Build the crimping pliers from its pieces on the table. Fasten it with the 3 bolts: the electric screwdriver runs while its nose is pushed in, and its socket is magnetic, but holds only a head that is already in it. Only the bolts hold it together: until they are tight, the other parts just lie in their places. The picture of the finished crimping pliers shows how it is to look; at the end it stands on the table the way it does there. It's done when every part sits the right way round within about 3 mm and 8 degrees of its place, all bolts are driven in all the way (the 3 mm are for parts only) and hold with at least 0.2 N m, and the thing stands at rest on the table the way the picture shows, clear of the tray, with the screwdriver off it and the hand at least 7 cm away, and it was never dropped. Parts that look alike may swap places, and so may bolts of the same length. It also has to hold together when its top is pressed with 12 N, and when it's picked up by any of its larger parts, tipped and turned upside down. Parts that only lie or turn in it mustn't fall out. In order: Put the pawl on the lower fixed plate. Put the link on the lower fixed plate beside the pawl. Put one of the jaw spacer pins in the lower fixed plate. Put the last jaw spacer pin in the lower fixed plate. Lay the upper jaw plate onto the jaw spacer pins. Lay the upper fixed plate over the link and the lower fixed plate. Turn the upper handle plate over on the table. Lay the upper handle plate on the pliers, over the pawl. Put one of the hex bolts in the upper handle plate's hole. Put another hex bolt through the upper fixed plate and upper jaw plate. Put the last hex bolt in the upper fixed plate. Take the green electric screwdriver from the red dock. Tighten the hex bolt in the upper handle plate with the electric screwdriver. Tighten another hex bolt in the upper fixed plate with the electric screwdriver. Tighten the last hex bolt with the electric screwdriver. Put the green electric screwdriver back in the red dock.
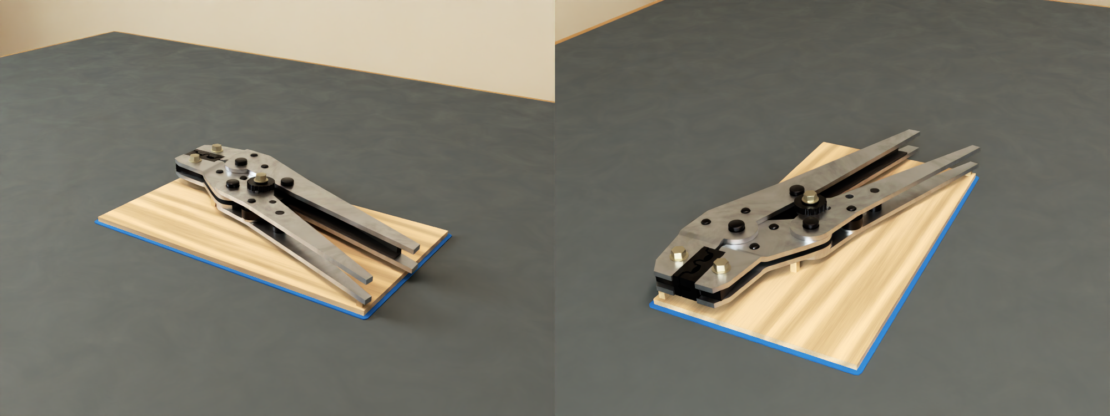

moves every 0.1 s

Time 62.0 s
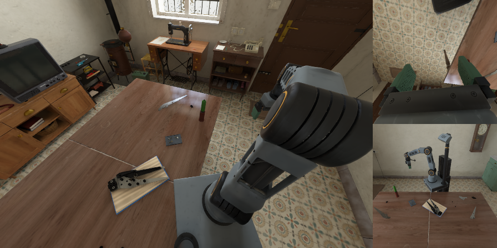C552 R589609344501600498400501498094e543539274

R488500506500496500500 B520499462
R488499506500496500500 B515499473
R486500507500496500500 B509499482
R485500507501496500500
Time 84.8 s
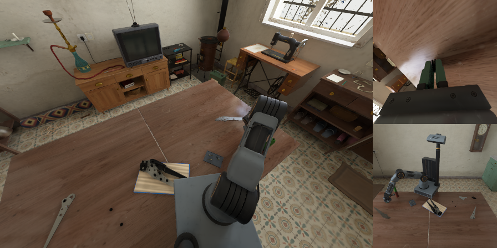C552 R621693376550586505415550487009e571584327

R498499500503500483500
R499499501502500489505
R500500500501500494500
R500500500
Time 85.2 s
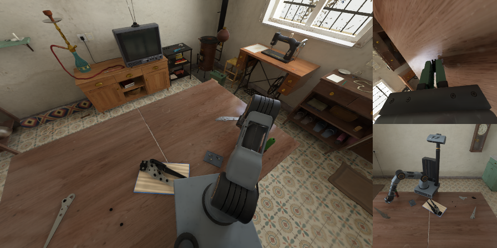C552 R621693376564576508425565488009e568585329

hold
hold
hold
hold
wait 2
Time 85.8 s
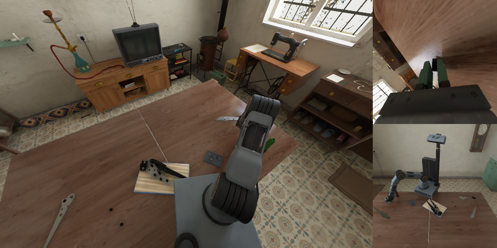C552 R621693376565576508425565488014e568585329

hold
hold
R498500500
R496500499
R494499499
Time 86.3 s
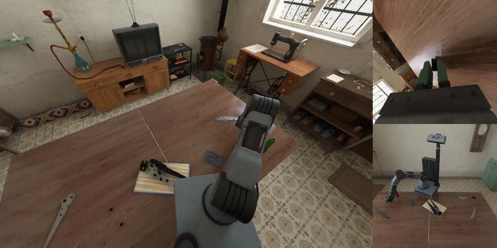C552 R620693376565576508425565488014e568585329

R494498499
R494494500500500501500
R495490500500500504519
R498488499499500510500
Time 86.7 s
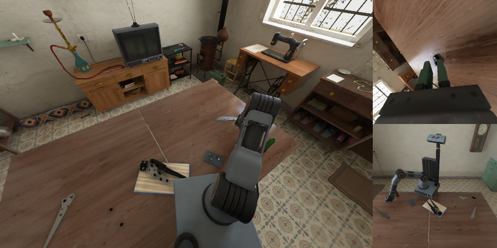C552 R617690376562578508423562488014e566582328

R501489499497500516500
R503493500497500520500
R503496501497500522500
R503498501497500523500
